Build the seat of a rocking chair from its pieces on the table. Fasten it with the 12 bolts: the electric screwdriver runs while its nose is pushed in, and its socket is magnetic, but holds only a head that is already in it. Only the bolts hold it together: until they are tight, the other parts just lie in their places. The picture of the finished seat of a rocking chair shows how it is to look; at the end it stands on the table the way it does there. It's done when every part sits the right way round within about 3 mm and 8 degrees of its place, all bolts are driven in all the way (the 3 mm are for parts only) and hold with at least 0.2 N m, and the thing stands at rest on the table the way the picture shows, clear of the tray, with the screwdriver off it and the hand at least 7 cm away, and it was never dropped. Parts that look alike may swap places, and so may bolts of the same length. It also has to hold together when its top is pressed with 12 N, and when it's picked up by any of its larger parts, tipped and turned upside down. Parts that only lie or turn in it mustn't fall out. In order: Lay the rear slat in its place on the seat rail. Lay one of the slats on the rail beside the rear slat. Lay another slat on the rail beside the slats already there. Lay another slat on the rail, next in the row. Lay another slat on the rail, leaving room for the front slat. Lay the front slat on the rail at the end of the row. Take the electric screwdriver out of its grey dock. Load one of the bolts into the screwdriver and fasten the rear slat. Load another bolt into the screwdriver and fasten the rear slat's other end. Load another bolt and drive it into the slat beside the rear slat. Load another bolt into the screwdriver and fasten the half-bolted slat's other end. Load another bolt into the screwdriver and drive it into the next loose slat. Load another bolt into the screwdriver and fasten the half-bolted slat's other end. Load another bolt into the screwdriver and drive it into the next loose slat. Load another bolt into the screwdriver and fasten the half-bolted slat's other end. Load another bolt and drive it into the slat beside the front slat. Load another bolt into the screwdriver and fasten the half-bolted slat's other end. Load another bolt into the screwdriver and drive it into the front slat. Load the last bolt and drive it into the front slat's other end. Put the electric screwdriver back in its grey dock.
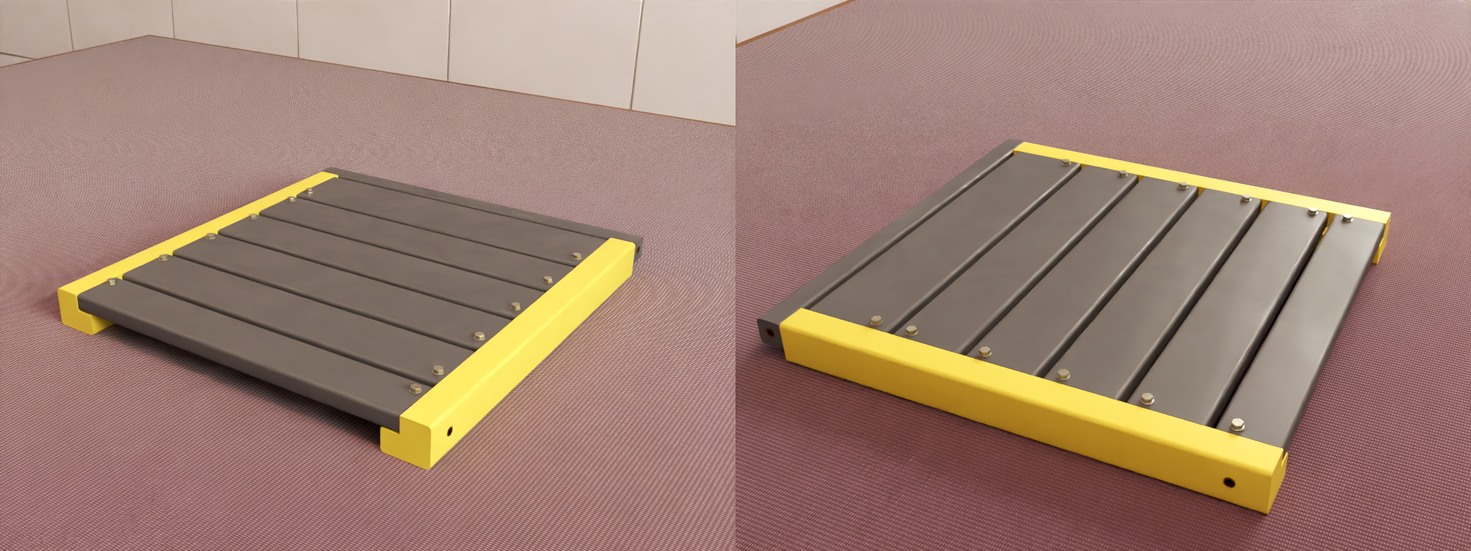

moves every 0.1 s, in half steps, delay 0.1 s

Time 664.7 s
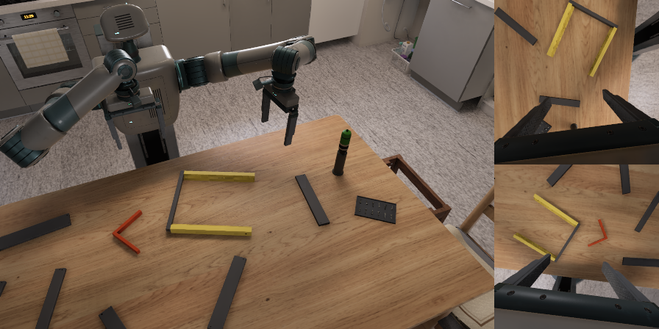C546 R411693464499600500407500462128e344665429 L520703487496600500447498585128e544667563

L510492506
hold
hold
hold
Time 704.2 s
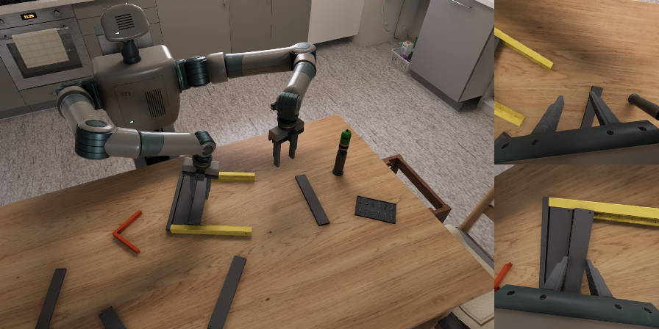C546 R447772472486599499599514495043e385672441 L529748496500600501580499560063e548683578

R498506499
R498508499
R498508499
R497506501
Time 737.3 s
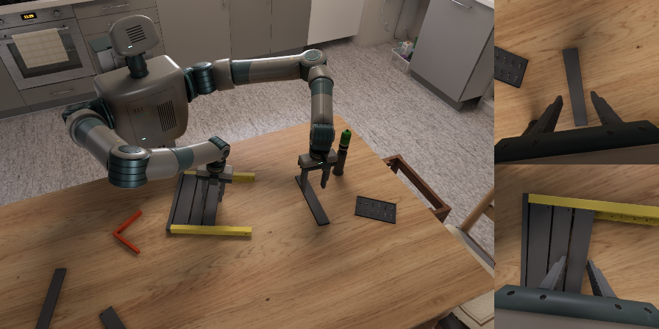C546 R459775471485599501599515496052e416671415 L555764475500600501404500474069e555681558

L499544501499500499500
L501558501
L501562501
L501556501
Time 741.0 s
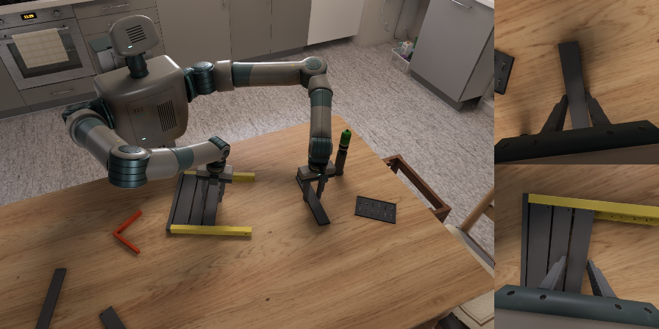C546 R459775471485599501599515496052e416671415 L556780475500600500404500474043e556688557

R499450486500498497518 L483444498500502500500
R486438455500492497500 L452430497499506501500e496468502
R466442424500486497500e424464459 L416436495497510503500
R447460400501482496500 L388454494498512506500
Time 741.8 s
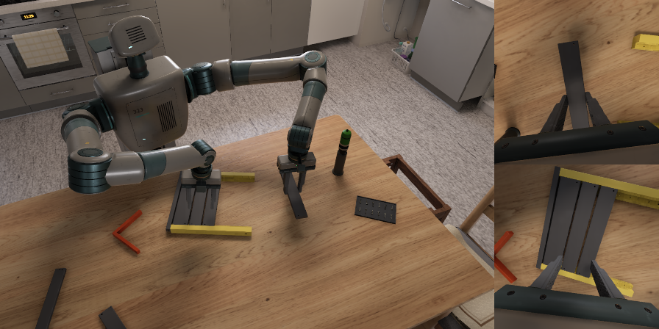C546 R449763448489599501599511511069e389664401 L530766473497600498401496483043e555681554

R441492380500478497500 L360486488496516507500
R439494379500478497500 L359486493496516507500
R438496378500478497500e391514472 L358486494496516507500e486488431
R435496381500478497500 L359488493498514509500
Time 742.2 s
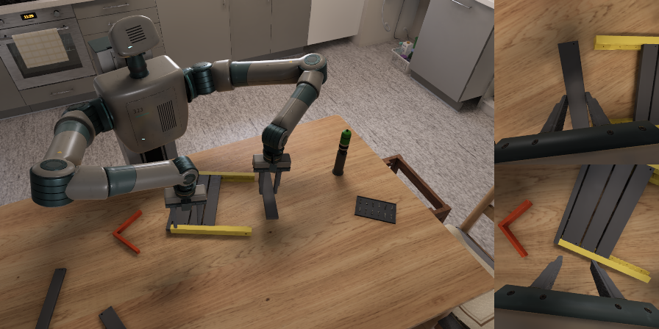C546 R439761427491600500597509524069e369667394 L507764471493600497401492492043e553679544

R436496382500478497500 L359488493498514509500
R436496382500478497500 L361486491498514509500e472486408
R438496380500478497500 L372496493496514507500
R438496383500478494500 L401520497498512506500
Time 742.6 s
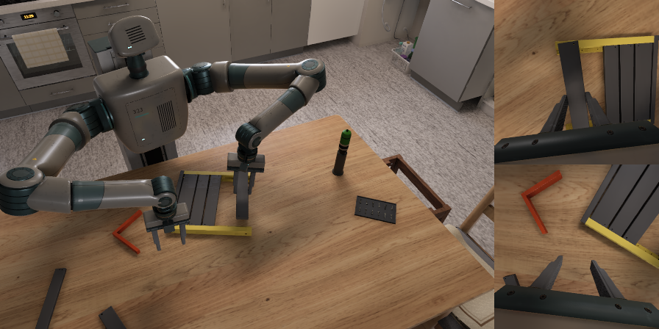C546 R428761406493600500593507537069e351669391 L483763470488599496401488501043e549676529

R438496383500480494500 L435542501
R438492383498480496500e426518501 L466544502
R439490382500478497500 L486532501
R438492383500478497500 L496516502
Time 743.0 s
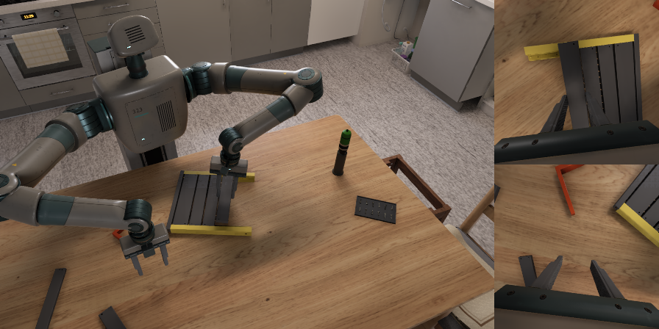C546 R418760385496600500588504548069e337673391 L472769469486599496401486505043e547681521

R436496382500478497500 L499506501
R436498382498478496500
R441498383498478496500e477516501
R444498386500478497500
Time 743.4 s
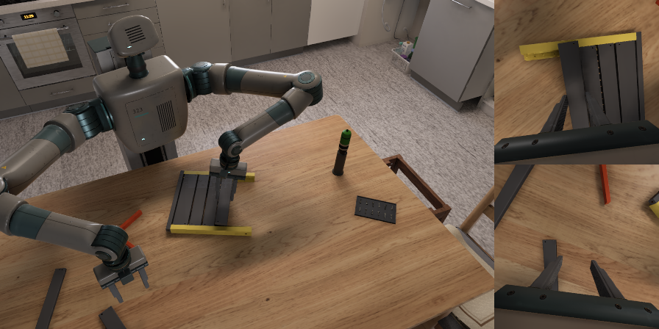C546 R407760364498600501580501559069e328677392 L472771469486599496401486505043e547682521

R453504399500480497500
R466522430499486499500
R482532460
R493526483
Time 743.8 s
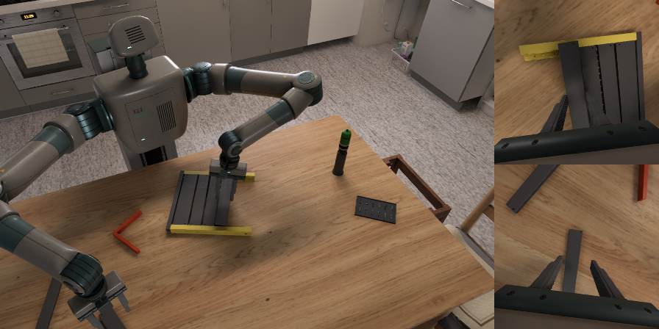C546 R399762348500600502574499568069e328680392 L471771469486599496401486505043e547682521

hold
hold
hold
hold
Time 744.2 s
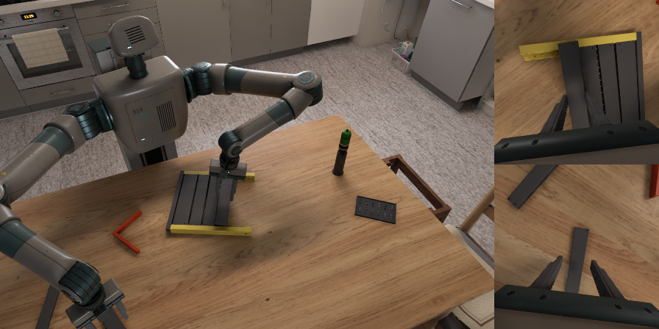C546 R399765347500600501573500568069e328681391 L472771469486599496401486505043e547682521

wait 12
L500498503
L500500508
L501502511
L501502514
L501502511
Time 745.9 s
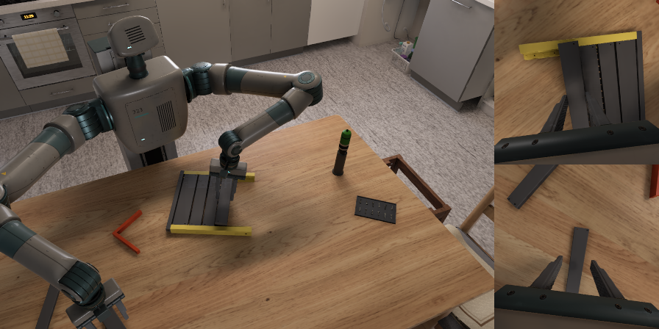C546 R399765347500600501573500568069e328681391 L472771470486599496401486505043e547682522

L500502508
L499502504501500501500
L499504504504500501500
L500506506506500500500
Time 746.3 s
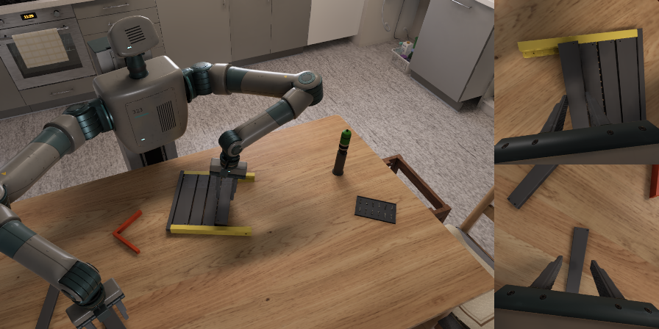C546 R399765347500600501573500568069e328681391 L472772471486599496401486505043e547683522

L500506506507500498500
L499506504507500498500
L499506504506500500500
L499508504
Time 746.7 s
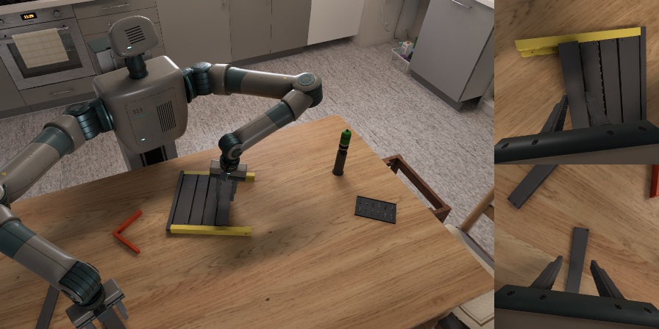C546 R399765347500600501573500568069e328681391 L472773471486599500401486505043e546683520

L499508504
L499508504
L499506504
hold
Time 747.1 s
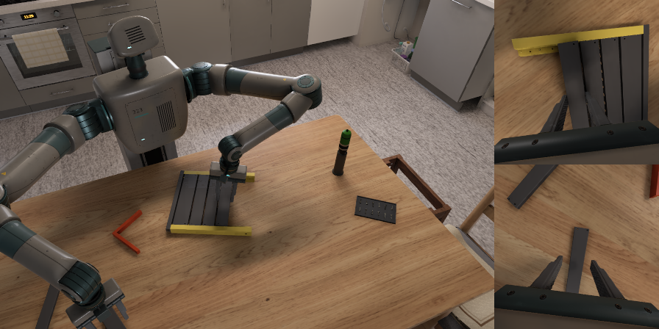C546 R399765347500600501573500568069e328681391 L471775471486599500401486505043e546684519

hold
hold
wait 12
L500500506500500500515
L500500506500500500508e497496497
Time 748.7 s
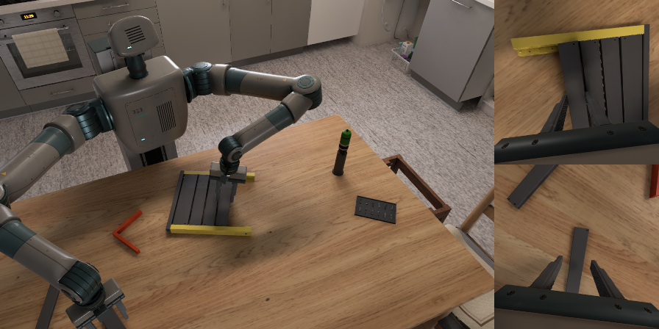C546 R399765347500600501573500568069e328681391 L471775471486599501401486505043e546684519

hold
hold
hold
hold
hold
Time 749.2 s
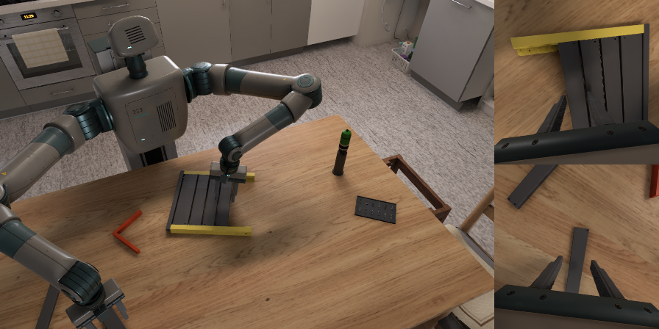C546 R399765347500600501573500568069e328681391 L471775471486599501401486504051e546683519

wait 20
R500498503
R502514504
R503536505
R503554505
R503560505499500499500
R502556507
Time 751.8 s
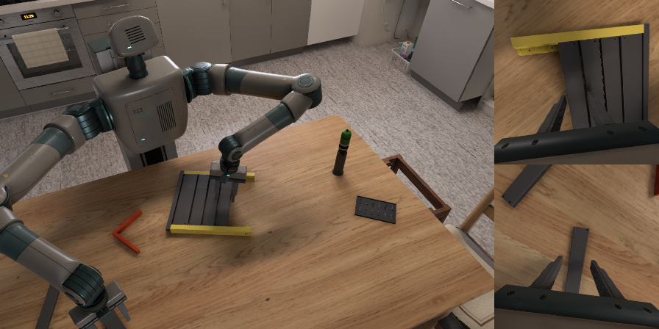C546 R399771347499600501573500568069e329685391 L471775471486599501401486504051e546683519

R500546506
R502530504
hold
hold
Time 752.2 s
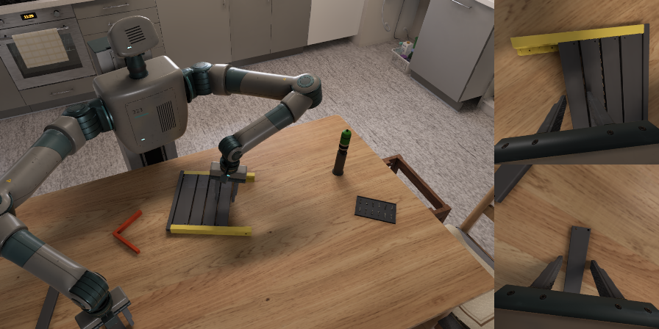C546 R400779348500600500573500568069e329688390 L471775471486599501401486504051e546683519

R500498503500500500460
R500498503500500500460
R500498503500500500460
R500498503500500500490
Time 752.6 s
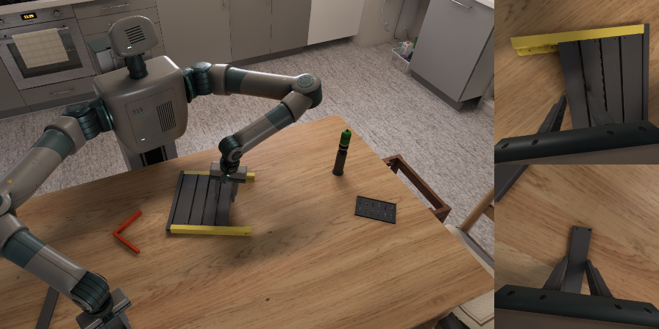C546 R400780348500600500573500568044e329688390 L471775471486599501401486504051e546683519

R500498503500500500490
R500498503500500500490
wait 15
R499482501
R501460501e504480501
R512434513505498491500
R528414535513496477500
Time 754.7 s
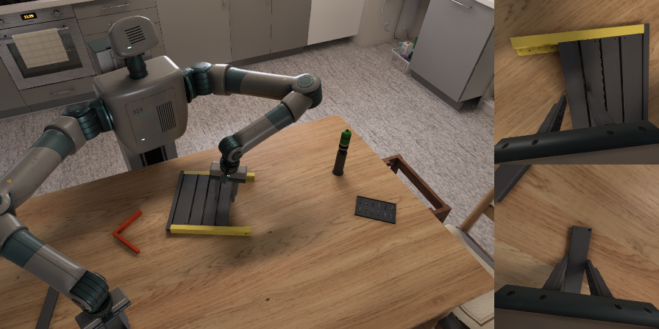C546 R400776348500600501573499568044e329686391 L471775471486599501401486505051e546683519

R544420558522494460500
R561434573531492447500
R571448582536490441500 L503484500
R577452588537490437500 L506462500500500500518
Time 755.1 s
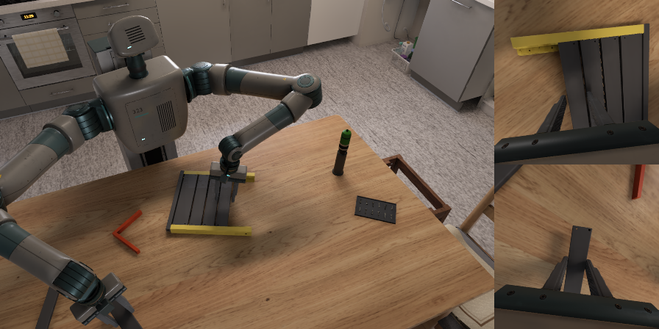C546 R408764357523596515567474569044e320687393 L471775471486599501401486504051e546683519

R582450592537490434500e462550509 L513432485492498512500
R583448596537492434500 L519410469480496528500
R585444600536492433500 L527402452470494546500e544516625
R585440600534492434500 L535408443464494556500
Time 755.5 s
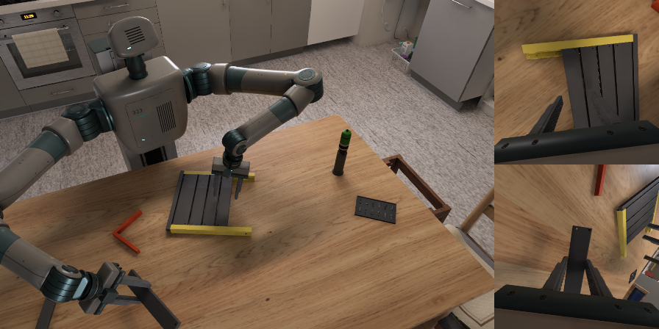C546 R422756373554576536546437563044e313696394 L474763468476597494403477504069e551681532

R584440601532492437500 L536416436460492563500
R581444602528494442500 L534420434457492566500
R581444599524494446500 L536420433454490566500
R579444597518496452500 L540418434454490566500
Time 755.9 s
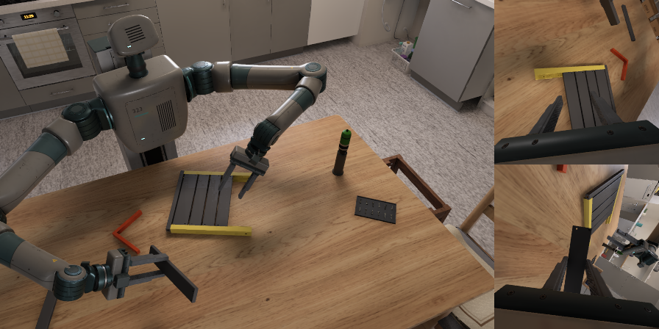C546 R436746390574544550516415551044e311706396 L479748457444578472417444510069e556693553

R578446599514496457500 L542416435454490566500
R578448599510496461500 L542414435454490566500
R577450598508496464500 L537414431456490568500
R574450595508498467500e544548493 L531414426457490566500
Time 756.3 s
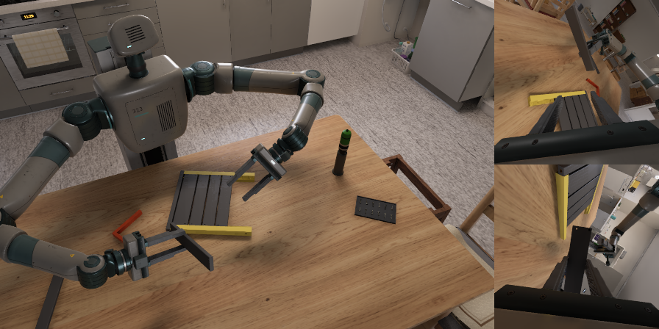C546 R450737407581521555493410544044e315715395 L486734445422542453443421524069e556709561

R572450594505498470500 L502426419462490557500e482602457
R572452594503498473500 L465442416470492546500
R563458583502498477500 L440462423480494528500
R549466565501500484500 L437482441
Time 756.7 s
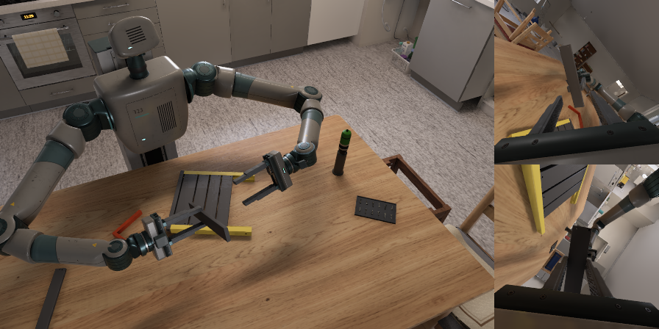C546 R463729423582505556477412541044e324722394 L485722431417505444468414539069e553724552

R531476541501500490500 L453492466
R514486523
R505494510500500497500 L490498496
hold
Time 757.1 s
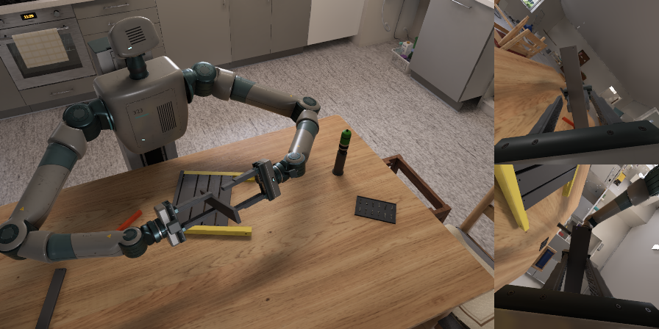C546 R469726430582500557472413541044e328725394 L478721425418501443471414541069e551726547

R499498501
hold
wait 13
L497498500
L488498495
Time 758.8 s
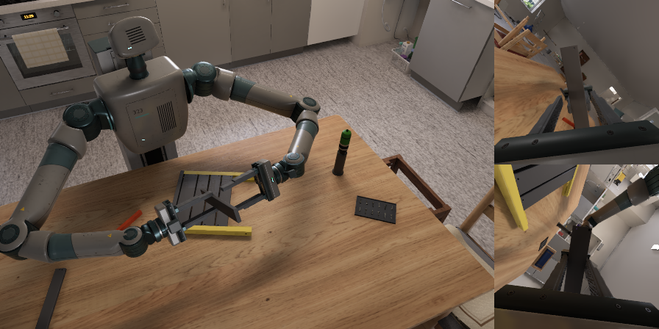C546 R469726430583500556472413541044e328725394 L478721425418501443471414541069e551726547

L477500490501500501500
L471500485
L472500486
L481498491
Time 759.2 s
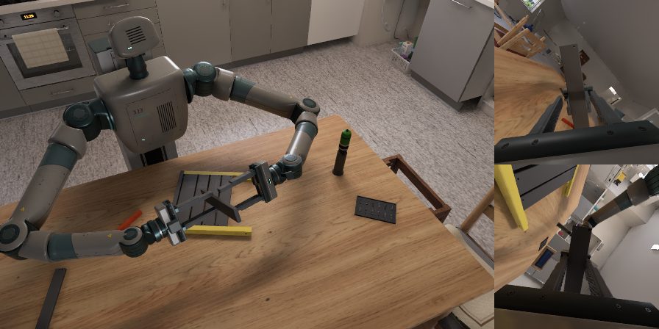C546 R469726430583500556472413541044e328725394 L475721423418501443471413541069e551726543

L490498496
hold
L499498501500500500460
L499498501500500500460
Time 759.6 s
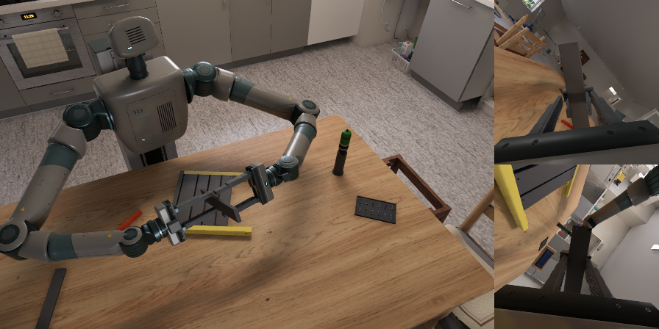C546 R469726430583500556472413541044e328725394 L473721422418501443472413541069e550726542

L499498501500500500460
L499498501500500500490
L499498501500500500490
L499498501500500500490
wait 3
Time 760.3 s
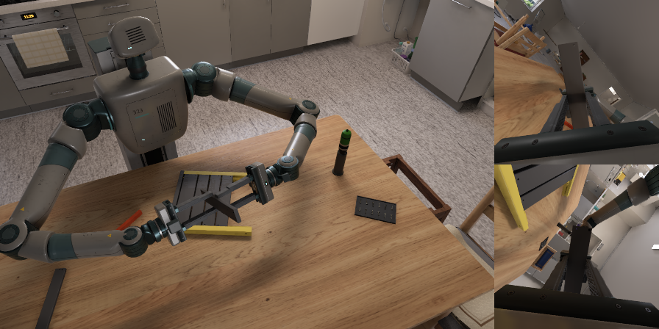C546 R469726430583500556472413541044e328725394 L473721422417500444472413540043e550726542

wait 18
R499498501499500499526
hold
hold
hold
R493498499 L505500507
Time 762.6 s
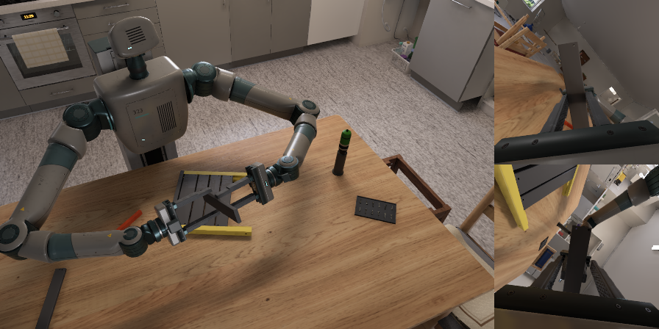C546 R468726430583500556472413541070e328725394 L473721422418501443472413540043e550726542

R477498487 L520506523500500497500
R452500470500500503491 L531518544501500493500
R422504455500500506500 L528544573507502483500
R401510446501502514500 L518572594514502469500
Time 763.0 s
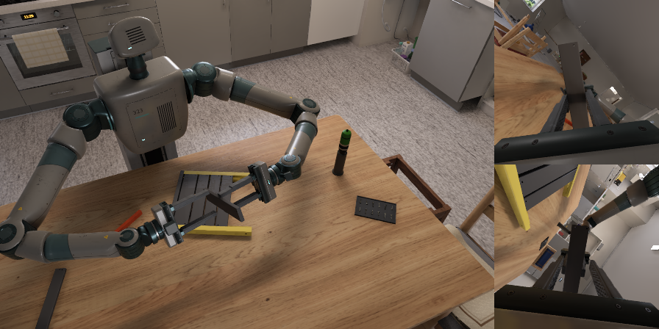C546 R464726426583501556473413541061e321724395 L477723426418503443469414540043e552725549

R383518444500506527500 L510590603524504455500e523416574
R376526446498508538500 L507594600532506443500
R375532448497510548500 L508586590539508435500
R375538451499512555500 L510580582541508432500
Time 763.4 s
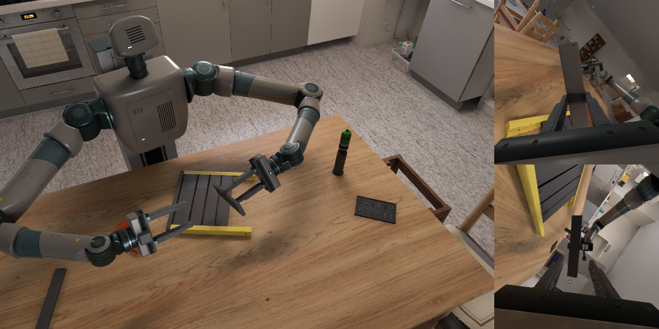C546 R444730416584515553489410542061e302711400 L478739443421533448448420529043e556709560

R378540453499512558500 L511570572543506431500
R380540455498514560500 L514562566543506431500
R379540459496514561500 L514554563543506431500
R376542459495516560500 L515550561544506432500e482396412
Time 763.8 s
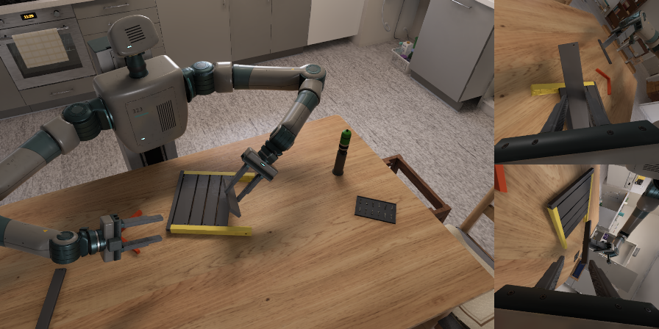C546 R423737408578542546523412542061e289700407 L480751456441572464420442514043e556690555

R370542457495518560500 L516548563544506432500
R368542452493520558500 L519550557542506435500
R368540450492522557500 L517558544534504447500
R369536448491524556500 L510564531525504463500
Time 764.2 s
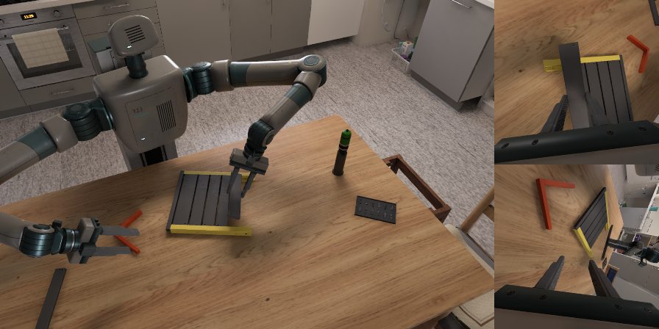C546 R400744400563568537556427540061e280696414 L483760466474596487404474506043e551676538

R368534452489526554500 L504558517513502479500e482502439
R367534454488528553500 L500542508
R364532454485530553500
R361530451483530552500 L499506504
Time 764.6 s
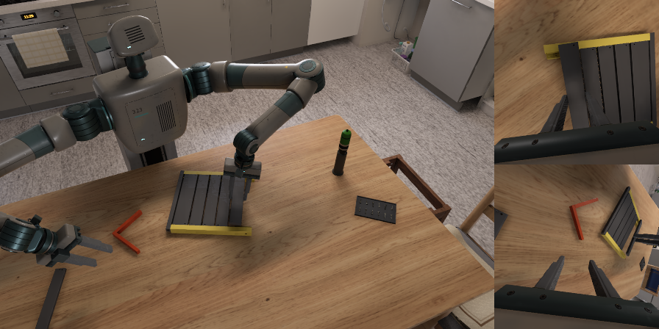C546 R377751391543587523581451532061e274695420 L484770468486599495401486505043e549676530

R364528448482532551500
R367528448482532551500
R367532448482532551500
R377536455483528546500
